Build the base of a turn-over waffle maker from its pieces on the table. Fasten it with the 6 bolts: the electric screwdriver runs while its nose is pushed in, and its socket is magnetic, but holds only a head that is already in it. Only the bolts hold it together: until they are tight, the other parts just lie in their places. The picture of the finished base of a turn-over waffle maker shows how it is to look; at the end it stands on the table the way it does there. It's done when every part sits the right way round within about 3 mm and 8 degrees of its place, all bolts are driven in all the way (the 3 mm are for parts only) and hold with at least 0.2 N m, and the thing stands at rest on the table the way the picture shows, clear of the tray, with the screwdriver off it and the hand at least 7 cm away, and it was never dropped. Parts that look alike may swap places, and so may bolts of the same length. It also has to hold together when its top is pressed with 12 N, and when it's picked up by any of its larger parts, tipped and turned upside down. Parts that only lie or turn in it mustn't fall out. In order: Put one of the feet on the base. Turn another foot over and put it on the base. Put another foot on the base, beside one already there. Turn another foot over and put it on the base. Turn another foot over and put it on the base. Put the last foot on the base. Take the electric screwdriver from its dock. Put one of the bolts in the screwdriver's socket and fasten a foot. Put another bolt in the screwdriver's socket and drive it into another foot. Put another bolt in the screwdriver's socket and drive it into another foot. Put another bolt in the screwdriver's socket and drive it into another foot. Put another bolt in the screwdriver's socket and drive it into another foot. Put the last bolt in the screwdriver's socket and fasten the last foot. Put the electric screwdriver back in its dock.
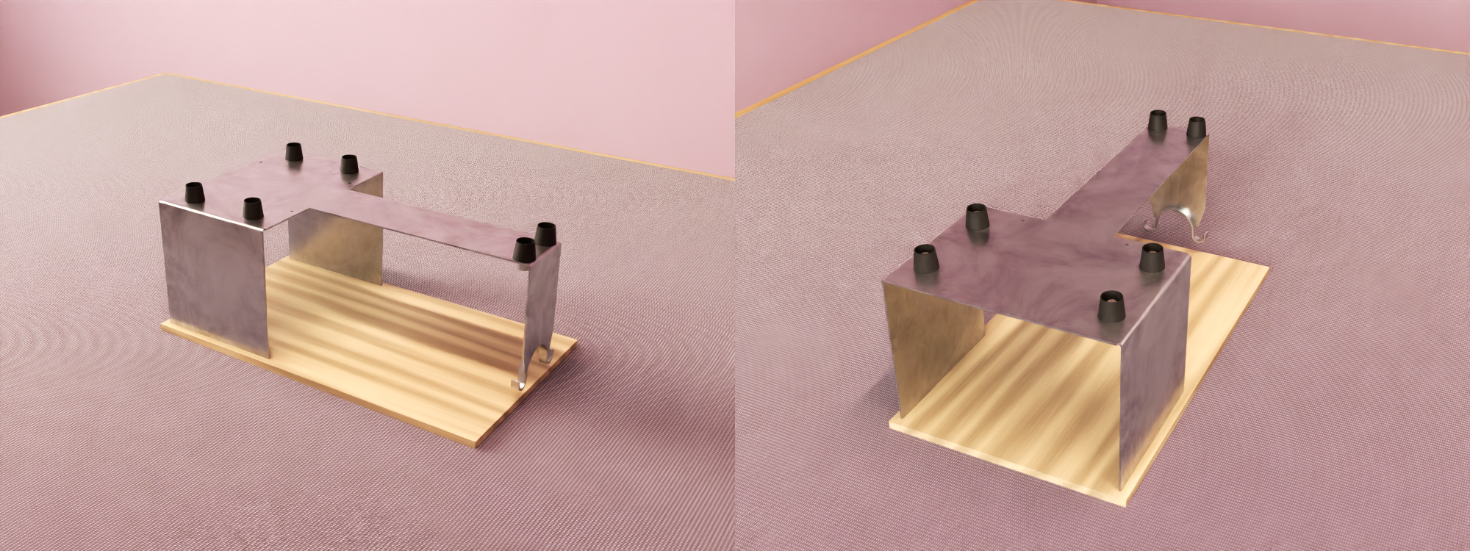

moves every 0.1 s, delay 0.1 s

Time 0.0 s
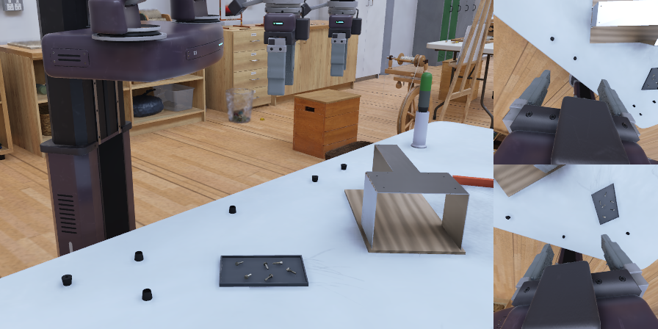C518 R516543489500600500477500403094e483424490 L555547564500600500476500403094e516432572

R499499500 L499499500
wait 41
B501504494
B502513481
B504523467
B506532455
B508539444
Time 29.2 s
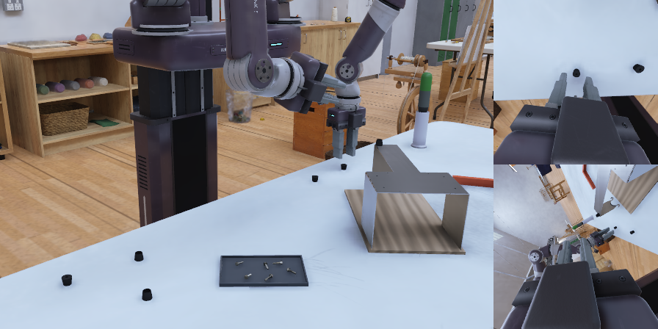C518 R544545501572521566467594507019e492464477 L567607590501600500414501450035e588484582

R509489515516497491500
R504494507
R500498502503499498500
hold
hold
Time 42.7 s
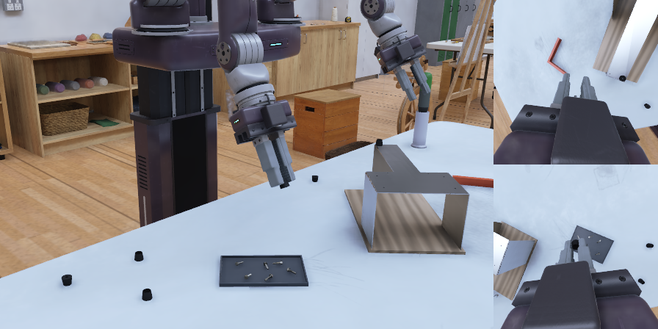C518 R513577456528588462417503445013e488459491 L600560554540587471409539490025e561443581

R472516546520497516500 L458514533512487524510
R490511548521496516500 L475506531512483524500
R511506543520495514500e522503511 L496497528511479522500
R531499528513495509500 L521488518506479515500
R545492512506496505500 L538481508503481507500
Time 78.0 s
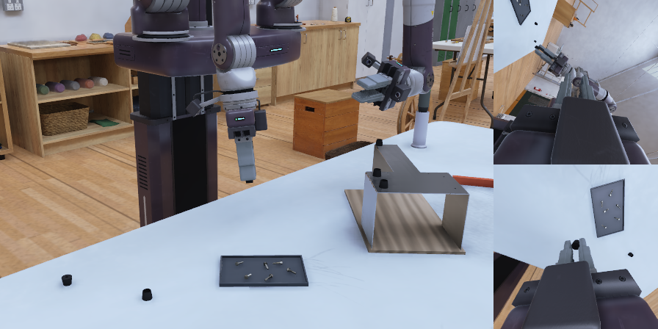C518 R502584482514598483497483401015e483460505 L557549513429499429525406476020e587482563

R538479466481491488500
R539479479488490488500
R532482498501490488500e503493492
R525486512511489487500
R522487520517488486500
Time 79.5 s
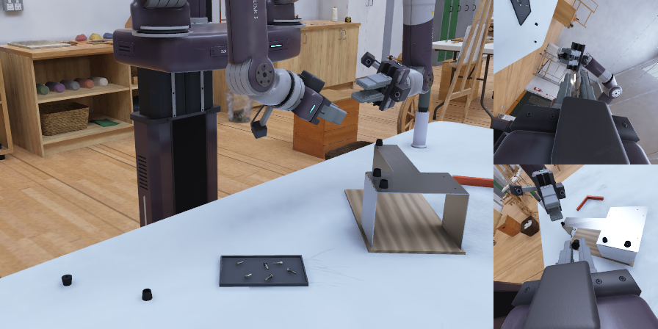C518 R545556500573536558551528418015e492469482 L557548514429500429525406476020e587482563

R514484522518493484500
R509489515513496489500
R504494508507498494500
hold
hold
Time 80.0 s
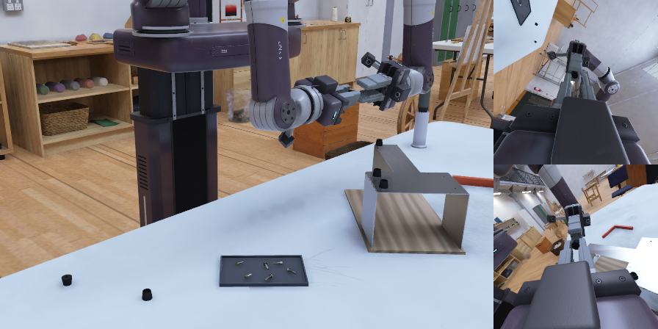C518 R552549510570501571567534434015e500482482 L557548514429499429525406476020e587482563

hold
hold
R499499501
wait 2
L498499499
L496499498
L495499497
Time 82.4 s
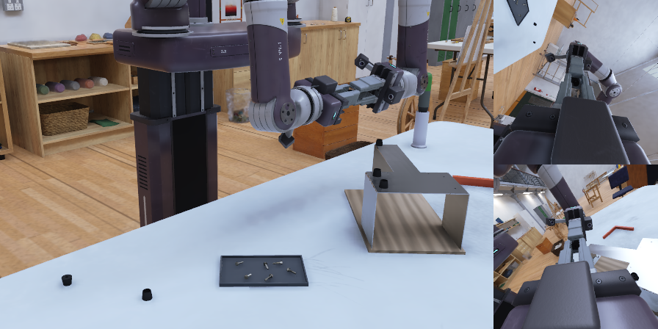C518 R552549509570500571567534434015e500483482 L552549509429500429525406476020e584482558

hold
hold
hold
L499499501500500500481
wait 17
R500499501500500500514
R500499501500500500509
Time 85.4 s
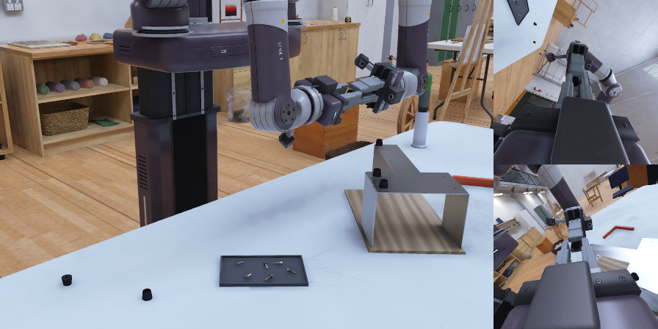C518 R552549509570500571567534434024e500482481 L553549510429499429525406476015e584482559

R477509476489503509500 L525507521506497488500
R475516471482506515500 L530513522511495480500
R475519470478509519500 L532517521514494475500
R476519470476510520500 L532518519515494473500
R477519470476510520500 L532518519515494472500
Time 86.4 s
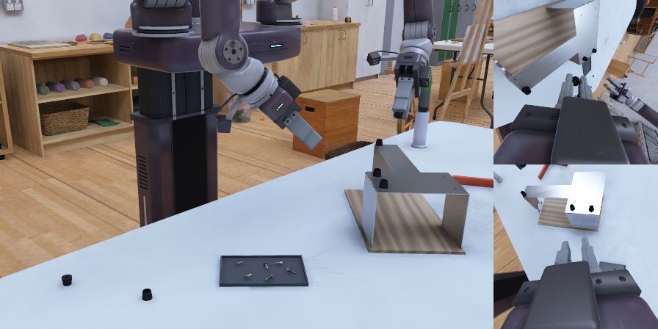C518 R529565479565572522528504404024e482457484 L584564528472569433465428441015e584458576

R474514470472515516500 L532512520514492471500
R476511473474514516500 L529510518514493473500
R474511479479513515500 L528510518516493474500
R471513488487512514500 L526510520518493475500
R468516496493512512500 L523510522519494477500
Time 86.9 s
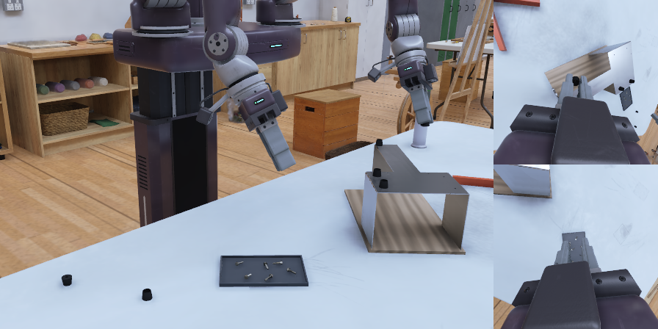C518 R516573463542585469507463407024e479458500 L602571538520585451446468422015e576455575

R466517513503510512500 L508514528517497487500
R464518531514509512500 L489519535515500500500
R462518541520509513500e502496493 L473519536514502511500
R460517542521509513510e506497483 L460517534515502517500e501500502
R456517531520510512500e502501471 L454515530515503520500
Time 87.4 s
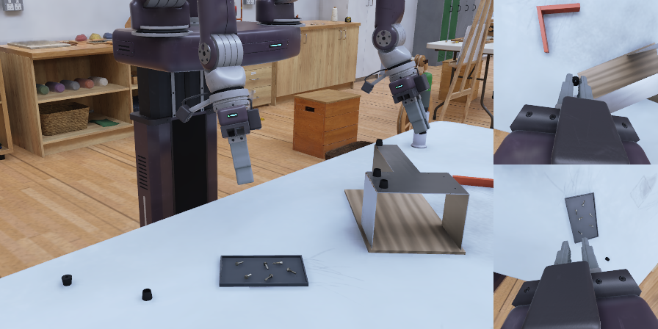C518 R498582473516595475498475403024e477461505 L603580553533592477445499417015e573459573

R450517517517511510500e493507464 L454512525515504522500
R450514499512510506500 L472498507512506518500e499496493
R453512484506510503500 L494483486508508511500
R455510475503509501500e464511473 L503475470504509506500
R457508470501509500500 L504476463501509502500e487488484
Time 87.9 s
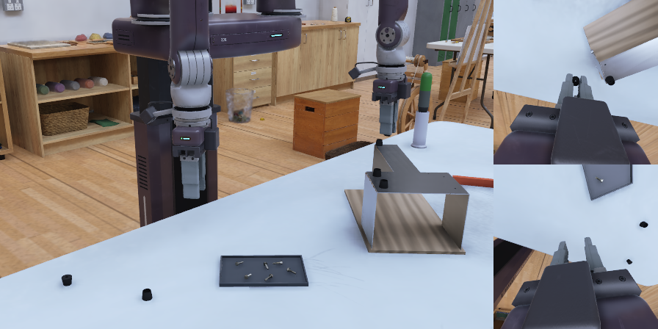C518 R473591479500600499482499402034e471464486 L587582560502600498437500422015e572456570

R459508467500509500500 L501488468500507500500
R459507466499508501500 L497501479500504500500
R462504469499507501500e467507482 L497504489
R467503473499507500500e471506479 Le500503498
R470504475499506500500e474506481
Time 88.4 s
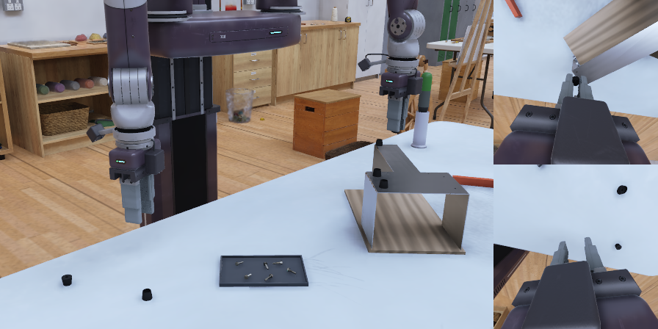C518 R451596464500600501467501406034e452469471 L587577546500600501429501429015e568455563

R474504479499505501500 L500500502
R478503482499504501500
R481503485499504500500
R481502485499504500500
R476505483500505500500
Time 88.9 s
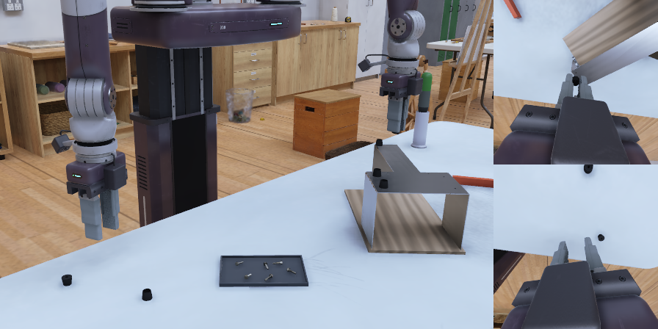C518 R438598454500600500459500409034e440472465 L587577546500600500430500429015e569455563

R468509477500506500500
R470514479499506500500
R482519488e488523497
R493517496
hold
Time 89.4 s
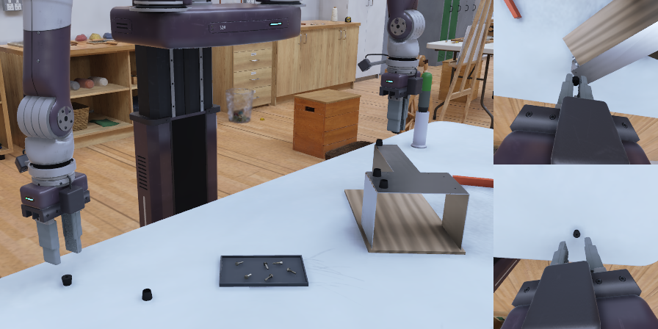C518 R424605444500600500451501413034e431482465 L587577546501600500430500429015e569455563

R500500501
hold
hold
hold
hold
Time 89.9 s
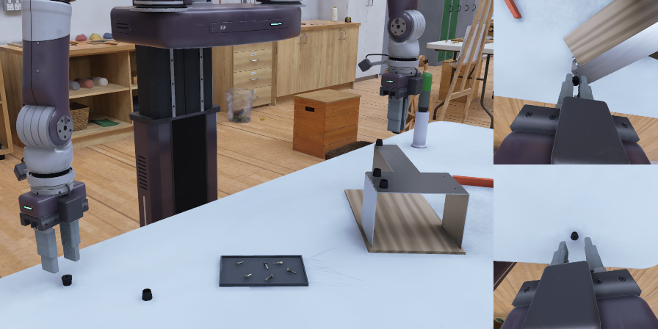C518 R424607444500600500451500413034e431484464 L587577546500600500430500429015e569455563

hold
hold
L500501502
L498507502
L497511502
L498512501
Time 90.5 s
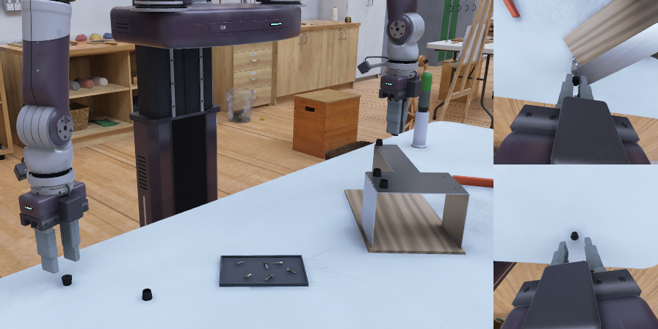C518 R424608444500600500451500413034e431484464 L587579546500600500430500429015e569456563

L499510501
L499508502
L500505501
L500503501
L500502501
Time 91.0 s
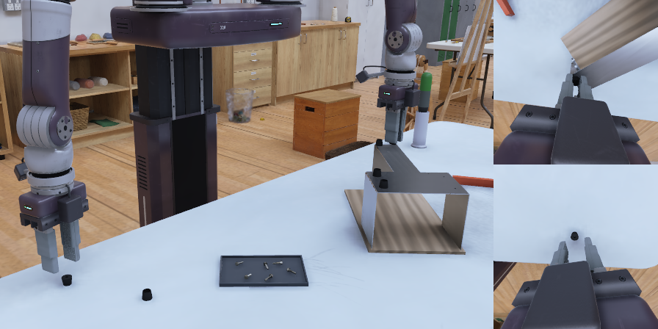C518 R424608444500600500451500413034e431484464 L586584546500600500430500429015e570460561

hold
hold
hold
hold
hold
hold
L500500502
L500501502
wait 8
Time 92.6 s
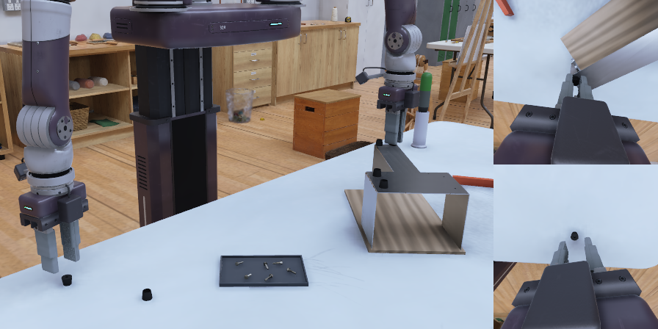C518 R424608444500600500451500413034e431484464 L586585546501600500430500429015e570461561

hold
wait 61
R501503501 L500500501500501500515
R502511499 L500500501500501500508
R503513498
R502510498
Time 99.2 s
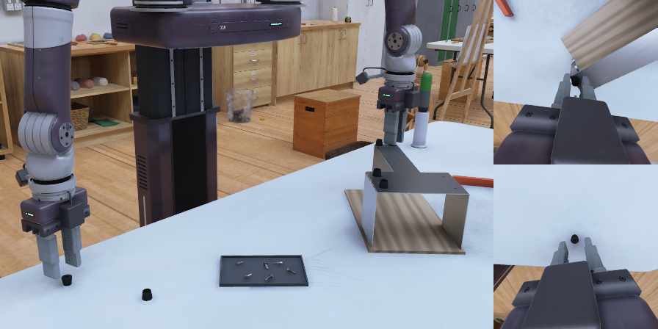C518 R425611443500600500451500413034e431486464 L586585546501600500429500430023e570461561

R501507499 L500493501
R501505501 L500482502
R500502502 L496479511499497500497
L491484528499494500507
R500499501500501500466 L493491537498491498500
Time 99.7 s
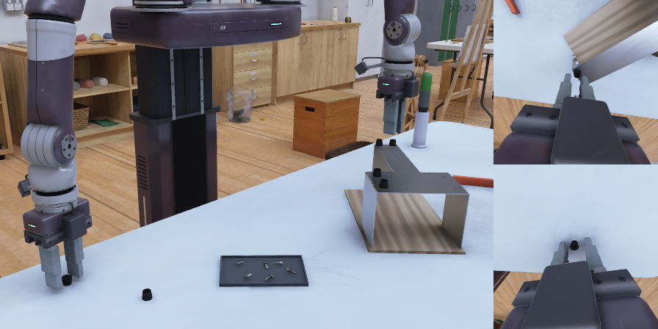C518 R425614443500600500451500413034e432491464 L585578549501600499431500428020e569456563

L503496536494489493500
L517496519490490487500
L533491494487493483500
R500499501 L543486477486496481500
L545483470486497480500
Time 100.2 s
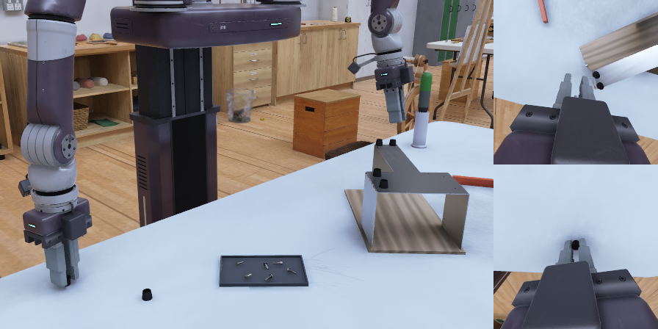C518 R425614443500600500450500413015e432491464 L594574557522596484443499418020e570451574

R501492502 L534482467485498486500
R502481503500499500500 L515481464483499496500
R509475509500498500500 L496484466481501507500
R520476517500496500500 L481489473481504518500e522492500
R529479523500494500500 L472492479482507526500
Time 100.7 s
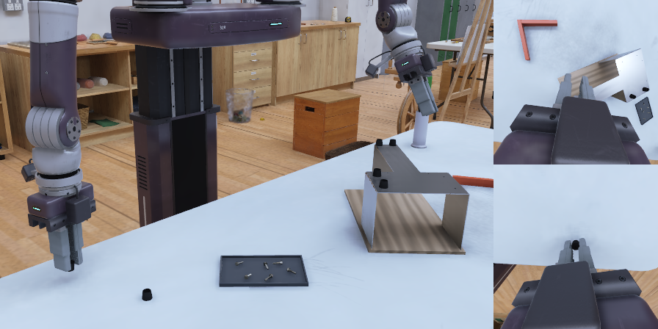C518 R428607445499600500452499412015e433484464 L602565538529585457445478419020e570450573

R536484527500493500500 L467493481483508531500
R539488530501493499500 L463492482484509533500
R540488532501492500500 L462489482485509532500
R540488533500492500500 L462488483486508531500
R540488532500492499500 L463487483486508530500
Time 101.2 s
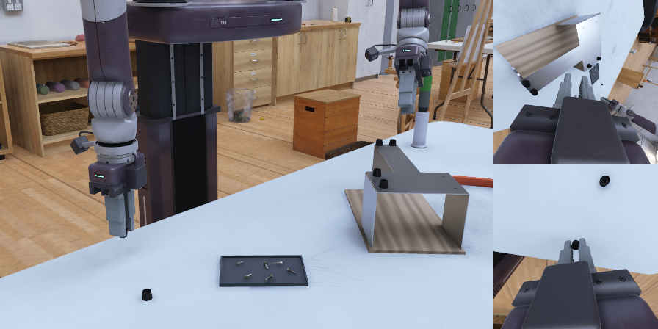C518 R449599460499600500464499407015e447473463 L584560527476571434462431439020e584451573

R541488531501492499500 L464487483485508529500
R541488532501492499500 L466486483485507528500
R540489532500492499500 L467485483485507528500
R540490532500492499500 L467485484484507528500
R540489531500492499500 L469486485485506527500
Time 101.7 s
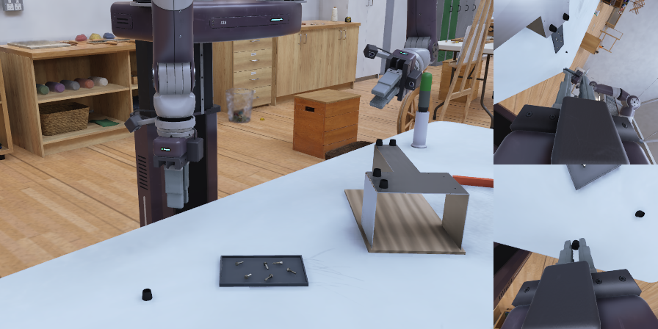C518 R471593476499600499478499402015e471467466 L565553518439530427499407463020e588466569

R543487525497492497500 L475489489488505522500
R547486514494491495500 L482492493491504515500
R548484499489490491500 L491495497495502508500
R547482483484490488500
R543482469481491486500 L498499500
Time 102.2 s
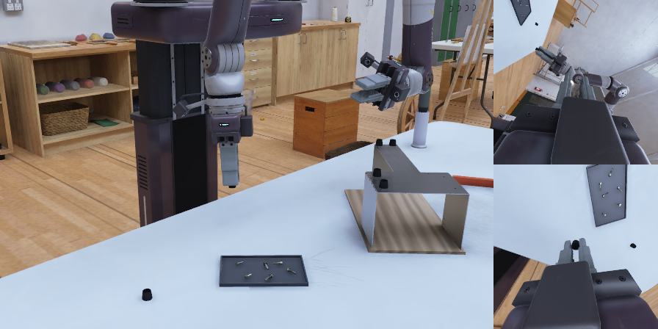C518 R496585482509599487494487401015e496461479 L556548513429499429525406476020e586481562

R539482462480491485500
R540480464481491486500
R542478474486490487500
R540479497501488485500
R536480519516485482500
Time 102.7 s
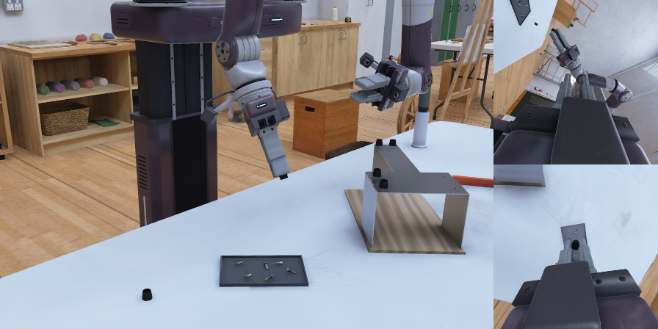C518 R518575467536586464504460408015e500457484 L556548513429499429525406476020e586482562

R530481530526483481500
R525482533530483482500
R522483534530483484500
R521483535529484484500
R521482535527485483500
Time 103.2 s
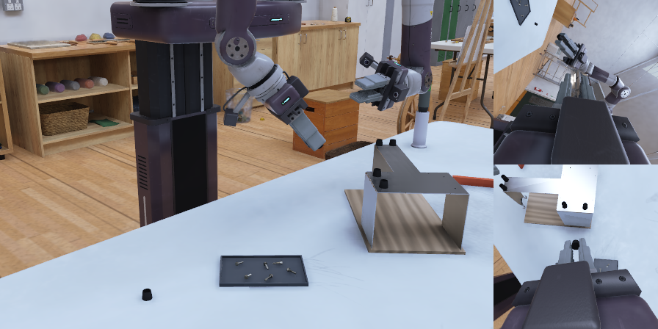C518 R533566483565574518526501403015e493453477 L556548513429499429525406476020e586482562

R522481534525486482500
R521479533525487482500
R520478532524488481500
R520478530524490480500
R519480527523491480500
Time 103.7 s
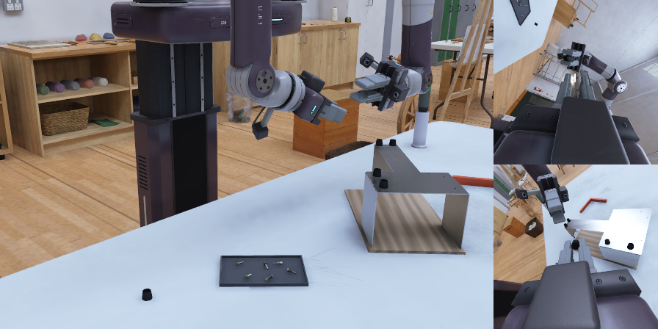C518 R545555501573533561553530421015e496466474 L556548513429499429525406476020e586482562

R515484522518493483500
R510488515513496487500
R505493508507499493500
hold
hold
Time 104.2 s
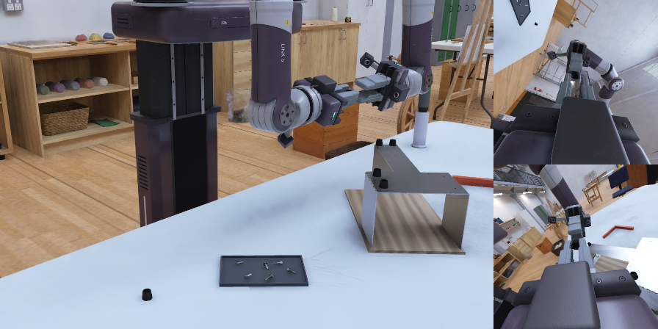C518 R551549509570500571567534434015e503481476 L556548513429499429525406476020e586482562

hold
hold
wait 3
L498499500
L496499498
L495499497
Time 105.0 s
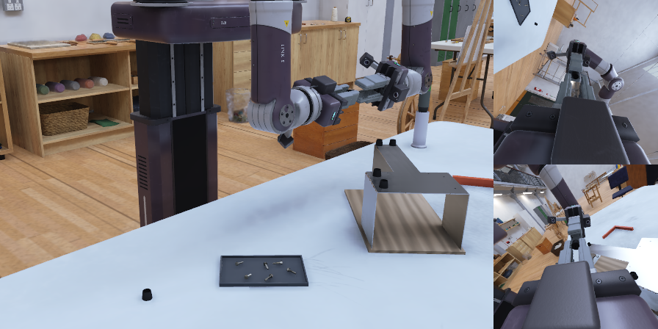C518 R551549509570500571567534434015e503481477 L556548513429499429525406476020e586482562

L495499497
L495499497
L495499497
L495499497
L495498498
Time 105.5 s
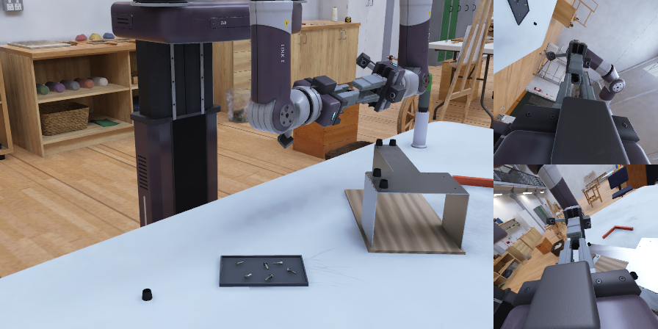C518 R551549509570500571567534434015e503481477 L553548511429499429525406476020e585481560

L496498499
L497499499
L498500499
L498500499
L497499499
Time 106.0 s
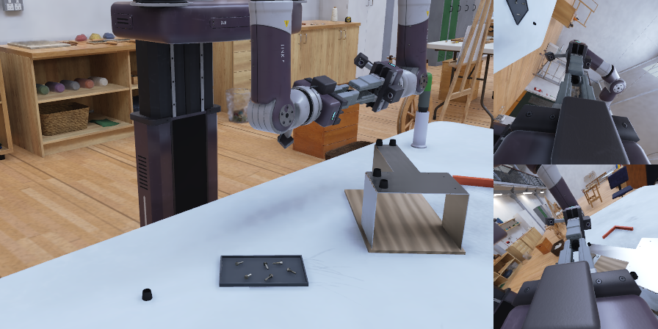C518 R551549509570500571567534434015e503481477 L552548510429499429525406476020e584481559

L497499499
L498499499
L498499499
R499499501 L499499500
R499499501
hold
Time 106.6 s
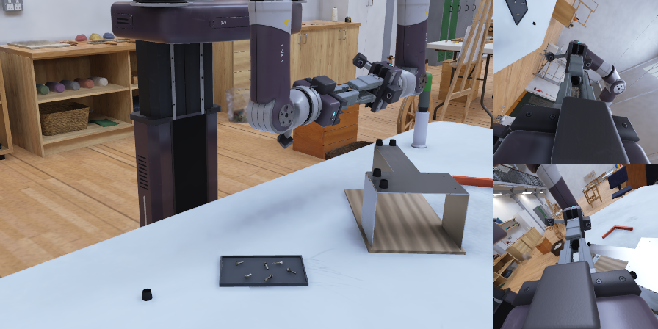C518 R551549509570500571567534434015e503481476 L551548509429499429525406476020e583481558

hold
hold
hold
hold
L499499501500500500481
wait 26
R500499501500500500514
R500499501500500500509
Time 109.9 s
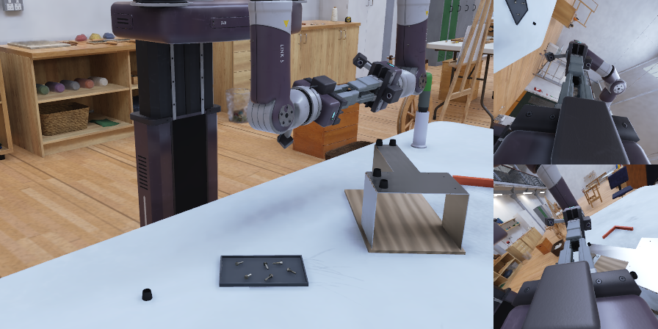C518 R551549509570500571567534434015e503481476 L551548509429499429525406476014e583481558

hold
hold
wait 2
R497500499 L501500503
R490500491499501501500 L509501510500500498500
R484500482496502503500 L520503517502499495500
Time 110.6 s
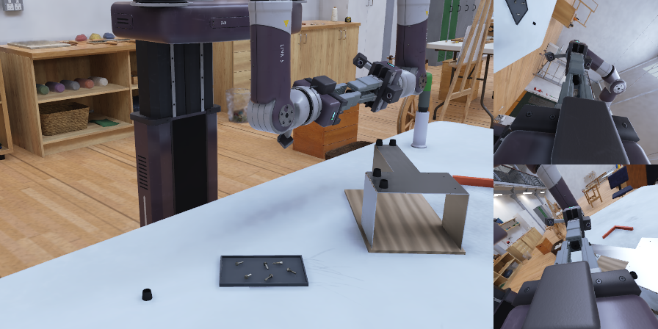C518 R551549508570500571567534434024e503481476 L552548509429499429525406476014e583481558

R480503473489504510500 L530509520507496486500
R478506468483506517500 L537516520512494477500
R479507465480509520500 L540519518515493472500
R481508465478510520500 L540519517516493470500
R481508465477511520500 L541519516516493470500
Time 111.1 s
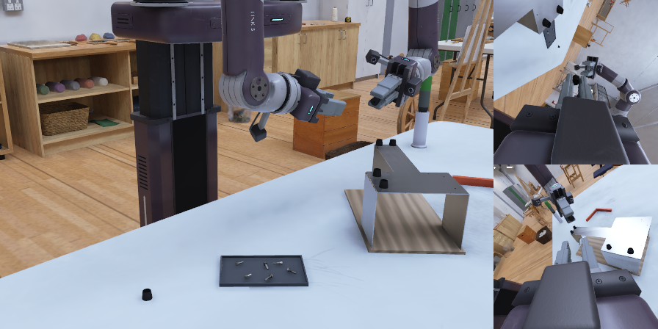C518 R541552494574530560552531420024e491467471 L568555518440529426499407464014e590471570

R482507464477512520500 L542519516516493470500
R482506462476513519500 L543518516516492469500
R481505462476514518500 L543517517516492469500
R479505462474516516500 L544516518516492467500
R479504462472517515500 L544515518516491466500
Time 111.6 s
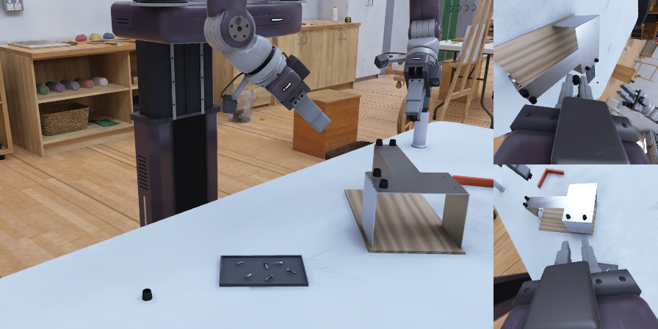C518 R531556474566572521524506403024e486446476 L591565526479572434460432439014e587457573

R479503464473516516500 L542513518517491467500
R479502467474515516500 L539512519518492469500e469508495
R474504473479516516500e509500519 L530514525519494475500
R467506480485517515500 L519517532520495483500
R463510499497516514500 L497519535520499496500
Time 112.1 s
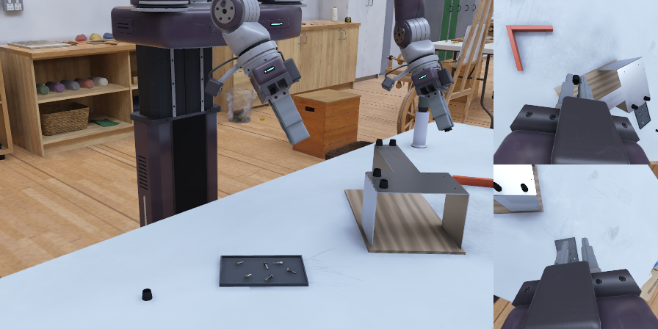C518 R520558455542585468499465406024e488441486 L613574536533585459444482419014e575459572

R463515524511513513500 L471521535518501510500
R466516541520512512500 L456518534517502518500
R470515547524513512500 L452515533516503521500e508497495
R480510536518510509500 L465509524511502516500
R492504516508505505500 L485504511505501508500
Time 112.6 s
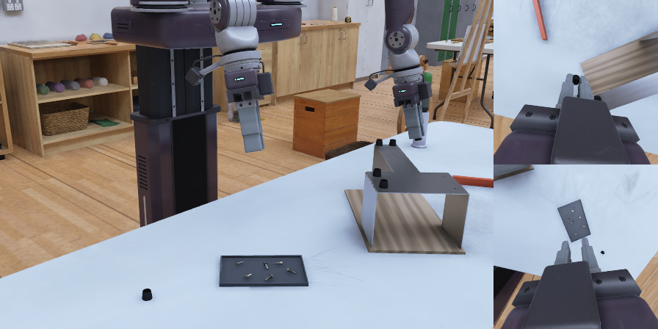C518 R502565467514597479483482403024e489441487 L600584555518598488443500418014e574461572

Re505501495
R499499501e506499492
hold
R500500502501501500510e505500495 L497498501500500501500e504498497
R504498506503506501500 L493495504501501503500e510493494
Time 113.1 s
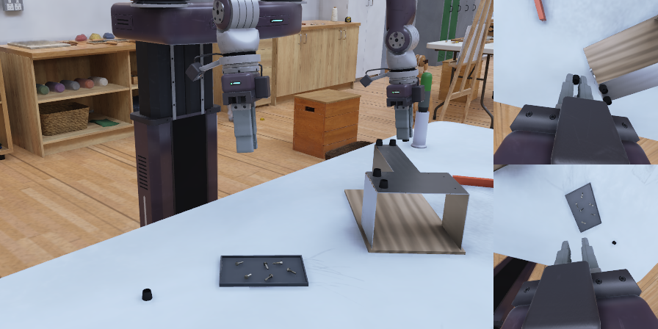C518 R500567471509599486479488403024e492440484 L596585557511599493442500419014e575461571

R507498509506511503500e511498503 L490492507503501505500e513489492
R507499510507513503500 L488492508503501505500e513488492
R508498511507513503500 L487490508503502505500e512488493
R509497510507512502500e508499504 L488489507503502505500e511488492
R511497505504511502500 L492491500502501504500
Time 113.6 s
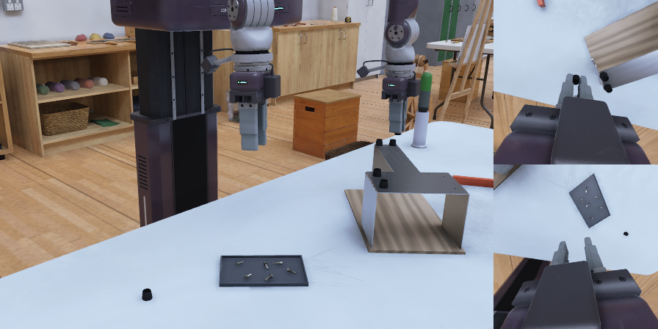C518 R504566475502600495462496408034e497439484 L591581560504600497440500420014e581455567

R513494500502511501500e504498509 L498490492501501501500e504491489
R515493498501510501500 L501489488500501500500
R516494497500509501500 L500491488500501500500
R516494497500510500500 L500491487500502500500
R517493498500511500500 L501491483
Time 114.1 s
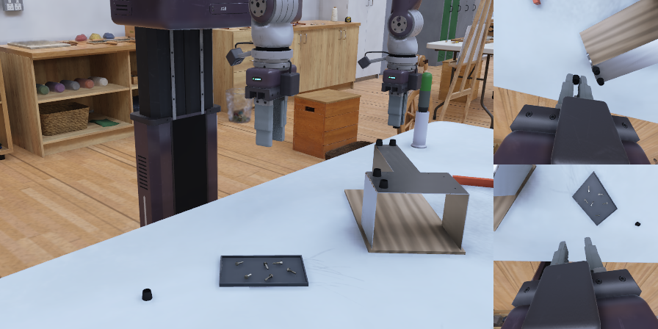C518 R511564475500600500444499417034e501439488 L590576556500600500439500421014e581450563

R518493497500512500500 L503495469500502500500
R519494496500511500500e504502507 L505498455500503500500
R512496497500507500500 L505500448499503500500
L505499447499503500500
R499498501500500499500 L505498448499503500500
